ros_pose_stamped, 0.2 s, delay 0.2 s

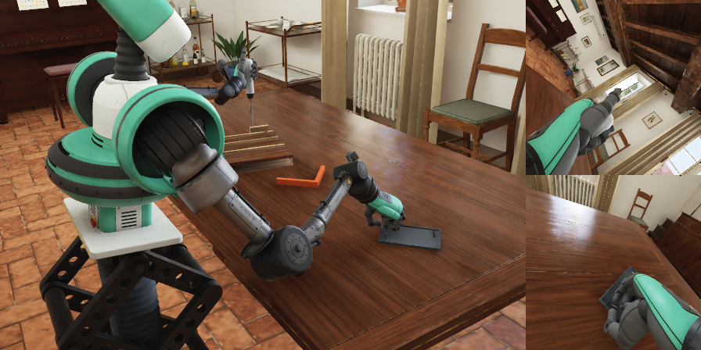R 608 -169 10, 11 22 -97, 85 -52 -3, 3, tips 18 34 106, 18 60 108, 6 44 74, -10 40 66, -21 39 60. L 703 600 306, 95 -17 25, -15 -98 -10, 0, tips 69 -94 79, 21 -34 76, 5 -28 65, -11 -27 61, -26 -32 68. Base. Camera -230 -1033 706, 44 79 -41, 86 -50 -4
right_pose: {position: {x: 0.6080, y: -0.1687, z: 0.0098}, orientation: {x: -0.867, y: -0.482, z: -0.100, w: 0.071}}
right_gripper: {position: 0.0028}
right_thumb: {thumb_x: 0.0178, thumb_y: 0.0338, thumb_z: 0.1059}
right_index: {index_x: 0.0184, index_y: 0.0599, index_z: 0.1078}
right_middle: {middle_x: 0.0062, middle_y: 0.0435, middle_z: 0.0743}
right_ring: {ring_x: -0.0102, ring_y: 0.0403, ring_z: 0.0662}
right_little: {little_x: -0.0215, little_y: 0.0390, little_z: 0.0598}
left_pose: {position: {x: 0.7030, y: 0.5999, z: 0.3058}, orientation: {x: 0.608, y: -0.086, z: 0.789, w: 0.027}}
left_gripper: {position: 0.0000}
left_thumb: {thumb_x: 0.0688, thumb_y: -0.0939, thumb_z: 0.0787}
left_index: {index_x: 0.0212, index_y: -0.0345, index_z: 0.0764}
left_middle: {middle_x: 0.0052, middle_y: -0.0284, middle_z: 0.0652}
left_ring: {ring_x: -0.0108, ring_y: -0.0268, ring_z: 0.0614}
left_little: {little_x: -0.0263, little_y: -0.0316, little_z: 0.0677}
base: {forward: 0.0000, left: 0.0000, turn_left: 0.000}

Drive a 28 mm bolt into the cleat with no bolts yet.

right_pose: {position: {x: 0.6078, y: -0.1689, z: 0.0100}, orientation: {x: -0.867, y: -0.482, z: -0.100, w: 0.071}}
right_thumb: {thumb_x: 0.0178, thumb_y: 0.0332, thumb_z: 0.1063}
right_index: {index_x: 0.0183, index_y: 0.0596, index_z: 0.1078}
right_middle: {middle_x: 0.0061, middle_y: 0.0441, middle_z: 0.0742}
right_ring: {ring_x: -0.0105, ring_y: 0.0404, ring_z: 0.0657}
right_little: {little_x: -0.0213, little_y: 0.0393, little_z: 0.0598}
left_pose: {position: {x: 0.7045, y: 0.5998, z: 0.2979}, orientation: {x: 0.610, y: -0.087, z: 0.787, w: 0.027}}
left_thumb: {thumb_x: 0.0644, thumb_y: -0.0954, thumb_z: 0.0805}
left_index: {index_x: 0.0214, index_y: -0.0346, index_z: 0.0715}
left_middle: {middle_x: 0.0051, middle_y: -0.0309, middle_z: 0.0594}
left_ring: {ring_x: -0.0110, ring_y: -0.0281, ring_z: 0.0569}
left_little: {little_x: -0.0266, little_y: -0.0336, little_z: 0.0645}
base: {forward: 0.0000, left: -0.0001, turn_left: 0.000}
